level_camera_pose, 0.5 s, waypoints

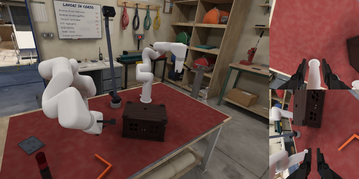R -146 491 604, 26 67 70, 4 71 -70, 13. L 408 432 1243, 0 100 0, -44 0 -90, 40. Camera 762, 2 42 91, 100 -5 0
R463623401526567570504571430013 L602608561500600500456500410040

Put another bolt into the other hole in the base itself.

R417623397518584552446552434013
